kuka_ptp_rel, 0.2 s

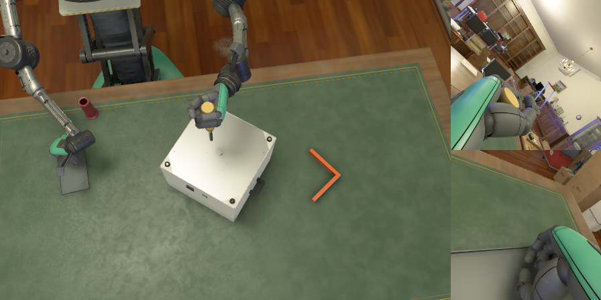R joints 72 5 -76 41 44 -110 156, 570 -165 12, 10 -5 -99, -50 -87 0, 3, tips 17 34 106, 18 60 108, 7 44 74, -10 40 66, -21 39 60. L joints 57 53 -30 79 134 -30 23, 670 266 439, 25 -96 11, -96 -26 -9, 0, tips 36 -63 103, 19 -36 70, 6 -34 69, -9 -33 63, -22 -32 59. Torso joints 244. Base. Camera 1094 309 1296, -36 5 -93, 14 99 0

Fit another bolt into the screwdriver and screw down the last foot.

R: PTP_REL {A1 0.02, A2 0.84, A3 -0.13, A4 1.62, A5 -0.10, A6 -0.31, A7 -0.45}
R: GRIP(2.3)
L: PTP_REL {A1 0.68, A2 0.30, A3 -0.52, A4 0.42, A5 -0.44, A6 0.34, A7 1.03}
